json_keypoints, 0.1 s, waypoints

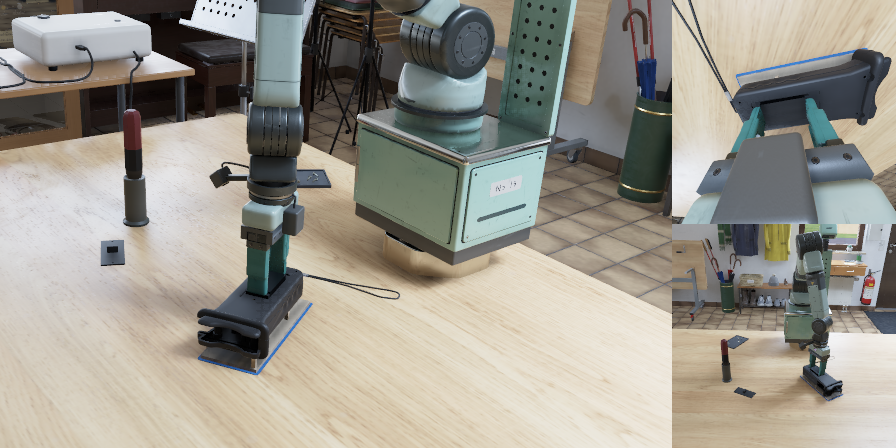R 385 24 836, 1 -2 -100, 85 53 0, 60. Camera 1019 914 1405, -59 -70 -40, -78 63 6
{"arm": {"points": [382.9, 26.3, 955.6, 350.6, 3.3, 835.5, 418.6, 45.5, 835.7]}}

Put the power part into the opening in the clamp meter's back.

{"arm": {"points": [382.8, 26.3, 951.6, 354.9, 5.9, 831.5, 414.3, 42.9, 831.7]}}
